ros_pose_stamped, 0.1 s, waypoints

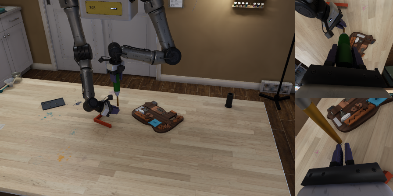R 209 69 814, -51 71 -48, 85 50 -15, 9. L 206 85 1040, 0 -1 -100, -89 46 -1, 37. Base. Camera 1520 552 1780, -83 -18 -53, -21 98 0
right_pose: {position: {x: 0.2089, y: 0.0690, z: 0.8137}, orientation: {x: -0.460, y: -0.728, z: -0.194, w: 0.470}}
right_gripper: {position: 0.0091}
left_pose: {position: {x: 0.2062, y: 0.0848, z: 1.0397}, orientation: {x: 0.520, y: -0.854, z: 0.006, w: 0.004}}
left_gripper: {position: 0.0368}
base: {forward: 0.0000, left: 0.0000, turn_left: 0.000}

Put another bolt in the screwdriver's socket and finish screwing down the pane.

right_pose: {position: {x: 0.2094, y: 0.0696, z: 0.8132}, orientation: {x: -0.460, y: -0.727, z: -0.194, w: 0.471}}
right_gripper: {position: 0.0095}
left_pose: {position: {x: 0.2063, y: 0.0860, z: 1.0442}, orientation: {x: 0.526, y: -0.850, z: 0.004, w: 0.005}}
left_gripper: {position: 0.0000}
base: {forward: 0.0000, left: 0.0003, turn_left: 0.000}
